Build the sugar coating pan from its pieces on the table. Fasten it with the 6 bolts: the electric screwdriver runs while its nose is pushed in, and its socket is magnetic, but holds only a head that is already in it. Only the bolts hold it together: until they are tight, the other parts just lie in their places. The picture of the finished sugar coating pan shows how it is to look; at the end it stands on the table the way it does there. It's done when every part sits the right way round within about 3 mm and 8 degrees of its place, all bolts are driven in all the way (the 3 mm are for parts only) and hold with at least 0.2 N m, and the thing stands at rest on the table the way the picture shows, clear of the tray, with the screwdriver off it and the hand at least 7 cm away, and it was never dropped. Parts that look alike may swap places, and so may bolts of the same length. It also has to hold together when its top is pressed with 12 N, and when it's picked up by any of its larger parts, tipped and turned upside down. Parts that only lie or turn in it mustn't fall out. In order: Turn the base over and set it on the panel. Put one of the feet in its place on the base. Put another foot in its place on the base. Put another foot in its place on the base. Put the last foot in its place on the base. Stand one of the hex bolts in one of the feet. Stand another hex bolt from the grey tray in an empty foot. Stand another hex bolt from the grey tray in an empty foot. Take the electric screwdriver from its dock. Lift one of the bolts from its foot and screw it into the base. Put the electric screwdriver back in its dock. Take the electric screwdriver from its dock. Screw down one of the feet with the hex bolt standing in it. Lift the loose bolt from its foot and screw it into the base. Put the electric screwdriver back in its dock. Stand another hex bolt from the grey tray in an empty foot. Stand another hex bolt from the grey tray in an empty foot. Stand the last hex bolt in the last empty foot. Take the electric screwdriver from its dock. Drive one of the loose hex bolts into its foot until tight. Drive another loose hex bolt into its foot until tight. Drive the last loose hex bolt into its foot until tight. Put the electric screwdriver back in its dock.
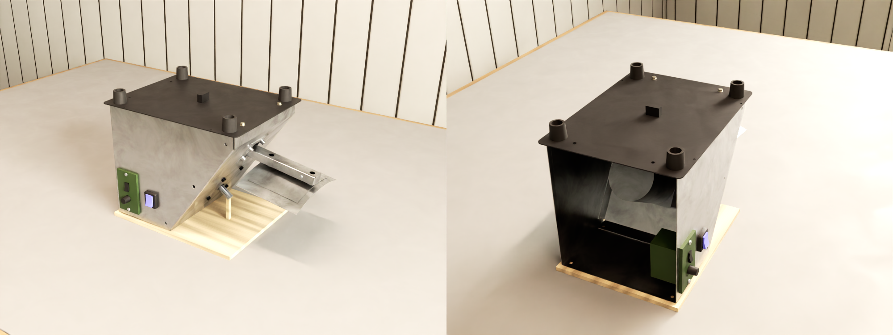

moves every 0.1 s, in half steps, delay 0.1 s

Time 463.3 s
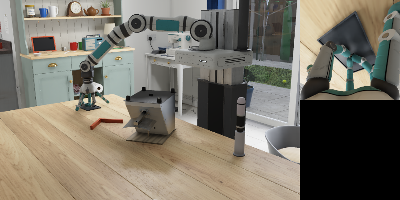C515 R404644778500600500432500573007t500489632i611464631m507510632r493509632l387463629e484520762

Rt500505500m497496500r503496500
R503500499t500500499m496495501r501500500
Rt500501498m498499498r502499498l501500501
Rt500503497i499500501m498498496r503498497l504501503
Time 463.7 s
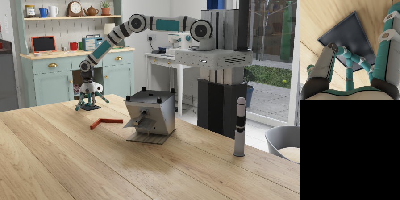C515 R404644778500600500432500573002t500491633i611464631m505506634r494507633l387463629e484520762

Ri496501503m499500497l506502505
Ri495502504m499499498r501498499l506502505
Rt500502499i495502504l506502505
R501494498i494502505m498498498l506502505
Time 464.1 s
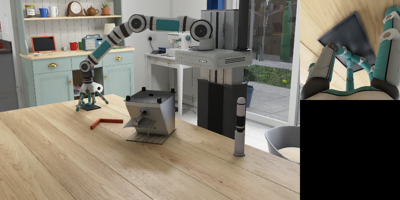C515 R404644778500600500432500573001t500492632i606466635m506507632r495507632l393465634e484520762

R500488500i494502504l506502505
R502482501l505502504
R503478502i499500501r500498500l503501502
R502478501i497501502l500501500
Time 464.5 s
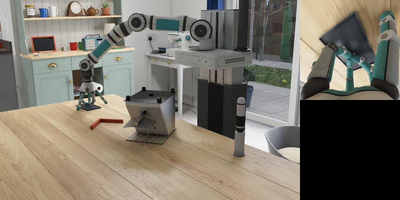C515 R404642778500600500432500573001t500492632i600468640m506507633r495507632l399467639e484519762

R502478501t500503498l500500499
R503486499i501499499r502499498l501500500
Rl502501501
Rl504501502
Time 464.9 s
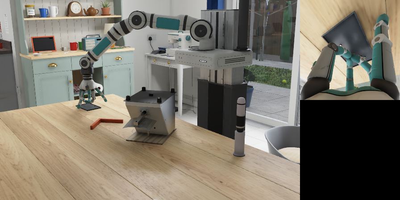C515 R404639778500600500432500573001t500492632i596469642m506508633r495507632l401468640e484516762

hold
Rl503501502
Rt500502498
hold
Rr501498498
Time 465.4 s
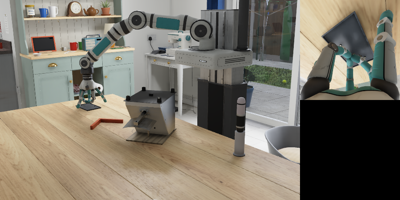C515 R404639778500600500432500573001t500492632i600467640m506508633r495507632l404469642e484516762

hold
hold
hold
hold
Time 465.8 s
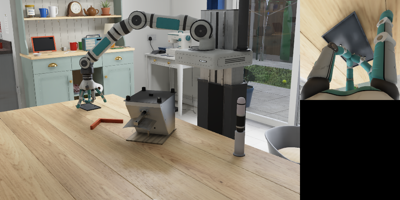C515 R404639778500600500432500573001t500492632i600467640m506508632r495507632l405469642e484516762

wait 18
Rm499497498
R505490496t500502499
R512470489
R522452474502504501500
R540450452500510500500r501498499
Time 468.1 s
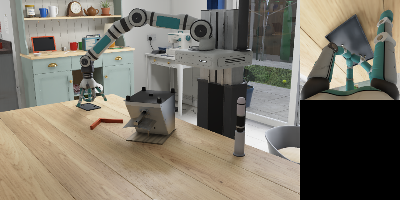C515 R405635777500600500432500573001t500492632i600467639m506507632r495507632l405469642e485512761

R554454438500514500500
R561454432500516500500
R563454432500518500500
R563456432498520499500
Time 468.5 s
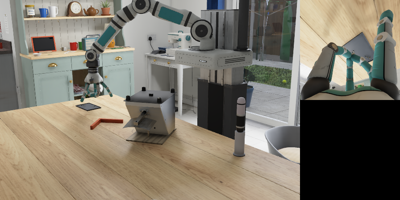C515 R417625763499600501440499580001t500492633i601467639m506507632r495506632l405469642e490494755

R561456432498522499500
R559456431500522500500
R561456432500524500500
R559456434498524499500
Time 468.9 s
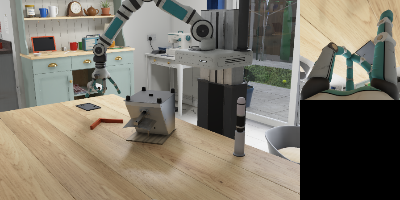C515 R429616749499600501454499589001t500492633i601467639m506507632r495506632l405469642e497479747

R558456433499526497500
R556456432499526497500
R558456433498526499500
R559456434500528500500
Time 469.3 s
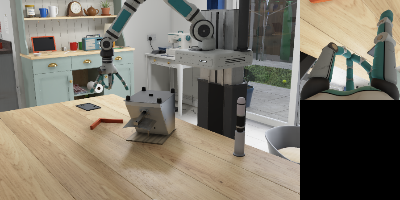C515 R442607734500600501473499596001t500492633i601467639m506507632r495506632l405469642e507468740

R561456435500528500500
R561458435498526499500
R559458434498526499500
R561460432498526499500
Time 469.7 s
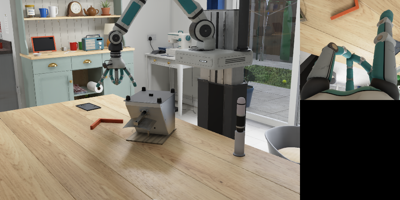C515 R455598719499600501493499600001t500492633i601467639m506507632r495506632l405469642e519459734

R562462431498526499500
R561466428498526499500
R560470427500524500500
R562474431501522498500
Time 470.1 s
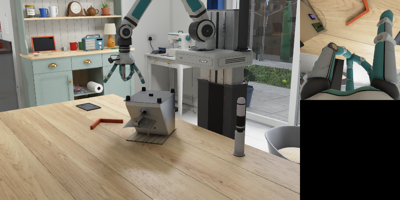C515 R468590704499600501513499599001t500492633i601467639m506507632r495506632l405469642e530452729

R562478431498522499500m498498498
R562482431498522499500
R563486429498518499500
R563488429498516499500
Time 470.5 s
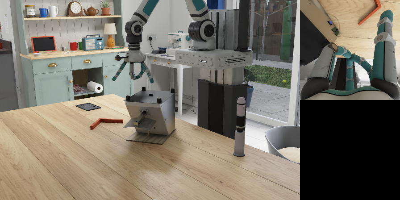C515 R481586688499600502528499596001t500492633i601467639m506507632r494506632l405469642e539449726

R557490437498514499500
R543496454498510499500
R526500472r501499499
R512500489498502499500
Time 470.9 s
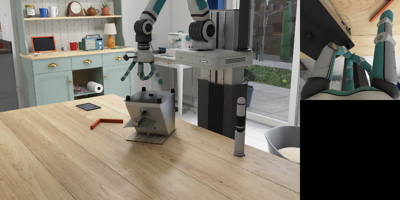C515 R492585676499600501537499593001t500492633i601467639m506507632r494506632l405469642e545448722

R505498496
hold
R502498501
hold
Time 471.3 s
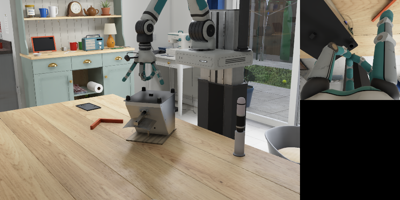C515 R493585674500600501537499593001t500492633i601467639m506507632r494506632l405469642e545448721

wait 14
Rm498497497
hold
Rt500503498
hold
hold
hold
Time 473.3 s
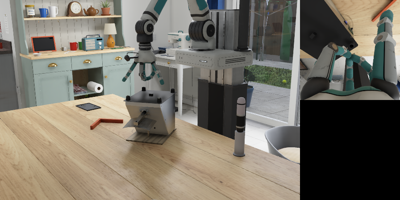C515 R493585674500600501537499593001t500492633i601467639m506507632r494506632l405469642e545448721

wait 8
R501500503497502498500
R499500502493506495500
R498500503486514488500
R497500505480520484500
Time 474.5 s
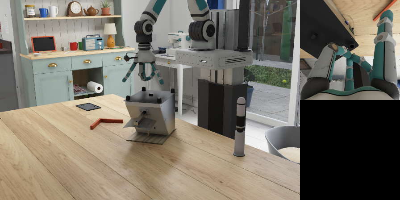C515 R493585674502600497540501591001t500492632i601467639m506507632r494506632l405469642e545449722

R495502507476524479500
R497504505475526473500
R496504502474526470500
R496502502473526469500
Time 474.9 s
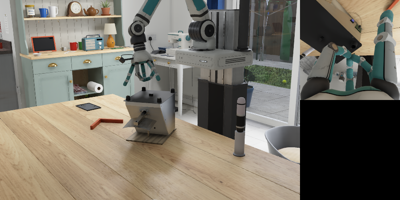C515 R493586674520595476559508580001t500492632i601467639m506507632r494506632l405469642e538450724

R496502502474526468500
R495502504476526467500
R496502502478526465500
R496502502479524464500
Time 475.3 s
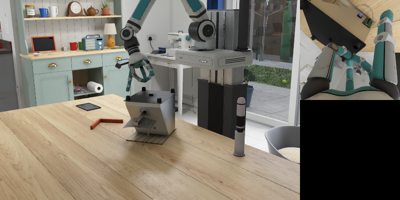C515 R492587673533584457574505567001t500492632i601467639m506507632r494506632l405469642e530453726

R498504503480522462500
R498506503481520460500
R498506503482518459500
R496506502482518459500
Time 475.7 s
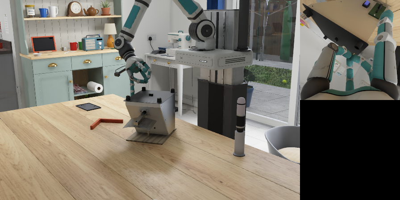C515 R492587672546565439583491554001t500492632i601467639m506507632r494506632l405469642e518461727

R499506502484516463500
R499506502486512467500
R500508500491506477500
R501512498
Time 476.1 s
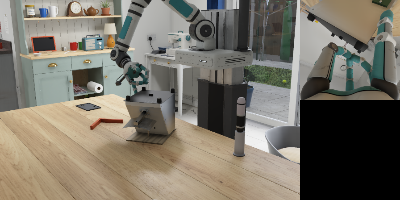C515 R491588672554544428584474547001t500492632i601467639m506507632r494506632l405469642e506470729

R503510499499500497500
hold
hold
hold
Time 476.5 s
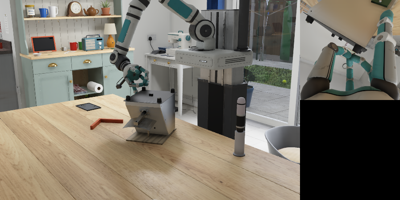C515 R491590672555542428583472547001t500492632i601467639m506507632r494506632l405469642e504474728

Rm499497497
hold
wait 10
Rr501500500
hold
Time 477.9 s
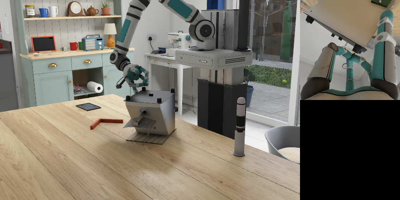C515 R491590672555542428583472547001t500492632i601467639m506507632r495506632l405469642e504474728

hold
R501502503t500502498m498497497
R501506503499502502500
R501506503
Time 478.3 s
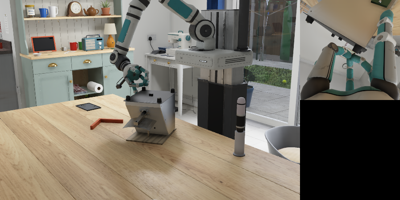C515 R491590672555542428583472547001t500492632i601467639m506508632r495507632l405469642e503474728

R501502503
R499500504
R498500506
hold
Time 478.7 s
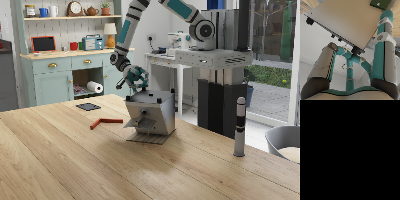C515 R491591672554542427584473547001t500492632i601467639m506508632r495507632l405469642e503474729

R501498503i503500498
R501498503t500501499i501500499m499498499
Rt500499500i499500500m500501500r500500501
Ri499500500r500501500
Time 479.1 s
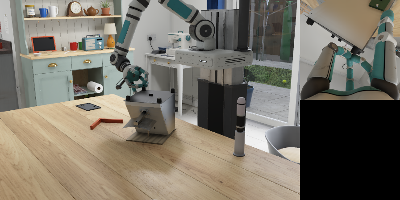C515 R490591673554542427584473547001t500492632i601467639m506508632r495507632l405469642e503475729

Rt500499500m501501500r499501500
Rt500497500i506498496m501502500r498502500l496499498
Ri512496491m500501500l489497493
Ri511497492l489496492
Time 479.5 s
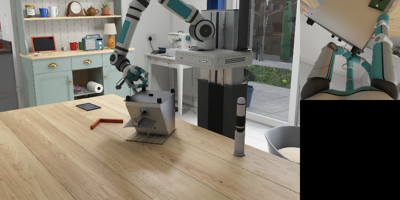C515 R490591673554542427584473547004t500491632i597468642m507509632r494507632l404469642e503475729

Ri506498495l490497492
Ri504499496l493497494
Ri505498495l494498495
Ri507498494r500501500
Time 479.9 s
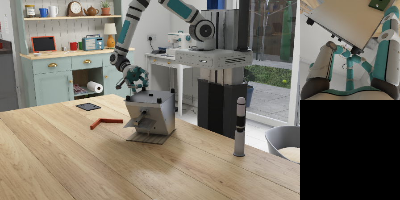C515 R490591673554542427584473547006t500489632i606465635m507510633r493508632l392465633e503475729

Rl498499498
hold
Rl499500499
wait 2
R502492501t500496501m502503500r498503501
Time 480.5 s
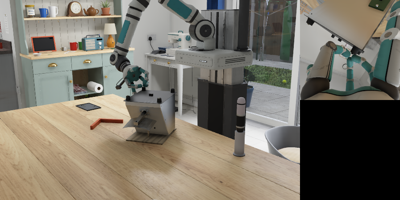C515 R490591673554542427584473547007t500489632i613463629m507510633r493509632l388464629e503475729

R503482502502498504500
R503476502504496512500t500497500
R506480502509492526500m501501500r499501500
R504486501514488536500
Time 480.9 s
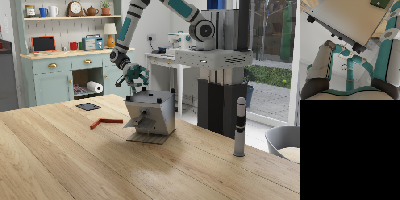C515 R491588673554545429584475548013t500485633i613463629m508512633r492512633l388464629e506471729

R504490501516484540500
R504490501516482540500
R504490501516480540500
R506492502519478540500
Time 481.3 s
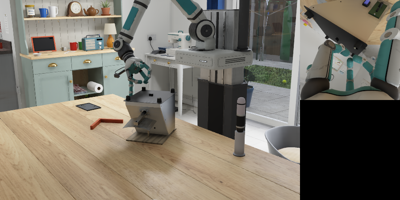C515 R491587673545567440583494555014t500485632i613463629m509512633r491512633l388464629e517461728

R504492501520478538500
R506492499521478536500
R506492499522476535500
R506494502522474532500
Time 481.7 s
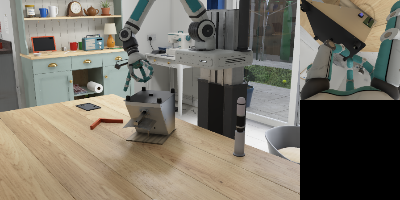C515 R492586674531585458573507568014t500485632i613463629m509512633r491512633l388464629e530453726

R506494502523474530500
R506494502526474530500
R507494500526472530500
R509494501525472527500
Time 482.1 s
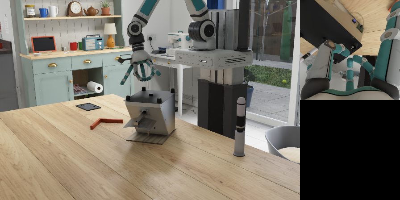C515 R492586674516596479556509583014t500485632i613463629m509512633r491512633l388464629e539450724

R513492506527474524500
R526496518522480517500
R555506537510490510500
R565510547
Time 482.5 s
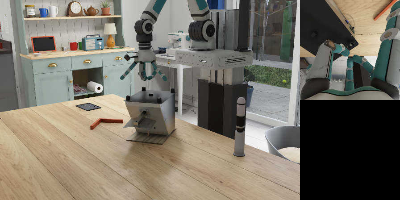C515 R495585676501600499538501592014t500485632i613463629m509512633r491512633l388464629e546448723

R551508539
R529506525
R513504513
R505502506
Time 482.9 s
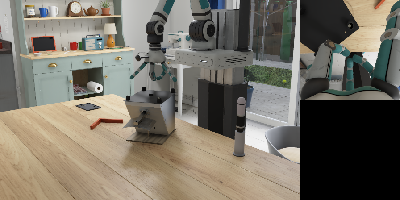C515 R505587683499600499537501593014t500485632i613463629m509512633r491512633l388464629e552445728

hold
R501500503
hold
hold
hold
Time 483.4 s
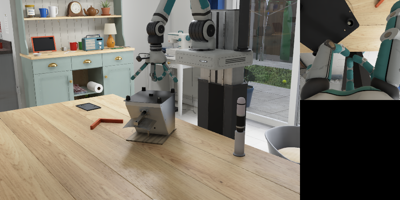C515 R506587684500600500537500593014t500485632i613463629m509512633r491512633l388464629e553445728

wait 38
Rt500491507i496501503m505507507r495507507l503501503
Rt500470516i488504510m519526517r481526517l512504510
Rt500447517i479507514m532544517r468545517l521507515
Rt500439507i477507513m538552507r462552507l524508514
Rt500454499i483506509m528539498r472539498
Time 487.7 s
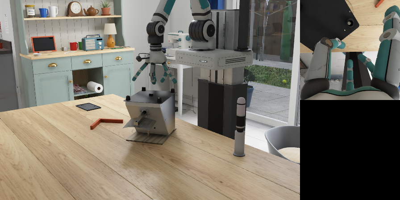C515 R506587684500600500537500593068t500457648i603467637m524534648r476534649l397467637e552445728

Rt500474496m516522495r484522495l509503504
hold
hold
hold
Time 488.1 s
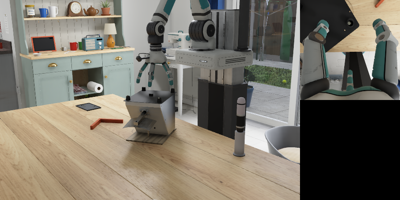C515 R506587684500600500537500593158t500411647i586472646m552572647r448572647l414472646e553445728

hold
hold
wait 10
R501498503t500501500i499500500m500499500r500499500l501500500
R506484499t500504500i495501500m498497500r502497500l504501500
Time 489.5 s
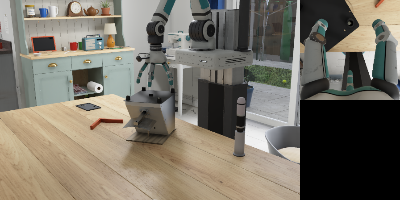C515 R506587684500600500537500593158t500410647i586472646m553572647r447573647l414472647e553445728

R512466489500498500500t500508500i492502500m496494500r504494500l507502500
R529464469500494500500t500510500i490503500m494492500r506492500l509503500
R547476445500490500500t500510500i490503500m494492500r506492500l510503500
R556486432500486500500t500508500i490503500m494491500r506492500l510503500
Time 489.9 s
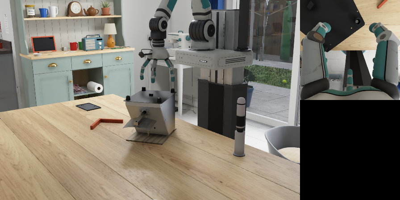C515 R510582679499600500534500594145t500419647i576475647m547565647r452565647l423475647e557444730

R558488428500484500500t500506500i490503500m494491500r506492500l511503500
R558490428499482497500t500505500i490504500m493491500r506492500l511504500
R556492429499480497500t500505500i489504500m493491500r506492500l511504500
R556492429498478499500t500507500i489504500m493491500r506492500l510504500
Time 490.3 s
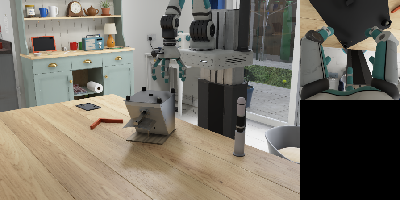C515 R523580663499600500522500598123t500428647i564479647m540555647r459556647l436479647e559444726

R558492428498478499500t500508500i489503500m493491500r506492500l511503500
R557490427498478499500t500508500i489503500m493491500r506492500l511503500
R556488429498476499500t500508500i489504500m493491500r506491500l511503500
R556488429498474499500t500509500i489504500m493491500r507491500l511504500
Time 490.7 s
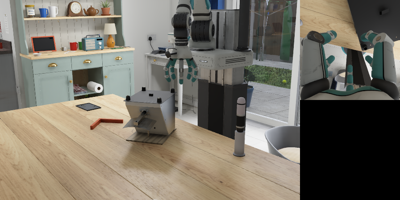C515 R537578644499600500503500600098t500438647i550484647m531543647r467545647l450483647e561447717

R558490428498474499500t500509500i495502500m497496500r507491500l506502500
R558490428498474499500t500509500i495501500m497495500r503496500l505502500
R558490428498474499500t500509500i496501500m498496500r503495500l504501500
R560490430500476500500t500510500
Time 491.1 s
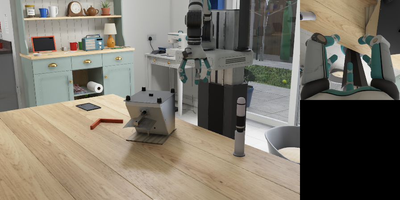C515 R549576628499600500483500599079t500449647i543486647m527537647r473538647l457486647e564450708

R562488431500476500500t500506500
R560488430498476499500t500502499i498501499m498498499r502497499l503501499
R560488430499476497500t500502500i499500500m499500500r501499500l501500500
R560488430499476497500t500502500i501500500
